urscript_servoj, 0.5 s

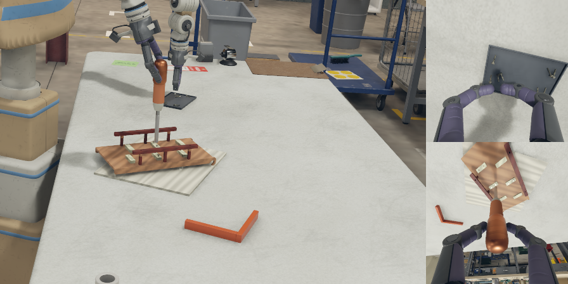R joints 110 24 -105 99 -69 -6 68, 493 -165 251, 39 9 -92, -14 99 4, 29, tips 0 -24 145, 0 22 146. L joints 86 52 -119 89 -60 -6 -131, 363 430 30, -1 8 -100, 19 -98 -8, 9, tips 0 13 130, 0 -12 131. Torso joints 526. Base. Camera 1027 -1787 739, -21 91 -36, 96 26 9
servoj([1.9130, 0.4141, -1.8334, 1.7338, -1.2060, -0.0968, 1.1932]) # right
rq_move(197) # right
set_thumb([0.000, -0.024, 0.145]) # right
set_index([0.000, 0.022, 0.146]) # right
servoj([1.4995, 0.9030, -2.0832, 1.5589, -1.0424, -0.1005, -2.2862]) # left
rq_move(237) # left
set_thumb([0.000, 0.013, 0.130]) # left
set_index([0.000, -0.012, 0.131]) # left
set_torso([0.526])
set_base([0.000, 0.000, 0.0000])

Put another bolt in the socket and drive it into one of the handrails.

servoj([1.9147, 0.4146, -1.8323, 1.7349, -1.2074, -0.0955, 1.1941]) # right
rq_move(226) # right
set_thumb([0.000, 0.000, 0.135]) # right
set_index([0.000, -0.011, 0.130]) # right
servoj([1.4246, 0.8651, -2.0937, 1.4786, -0.9706, -0.1016, -2.3258]) # left
rq_move(238) # left
set_base([0.000, 0.000, 0.0001])
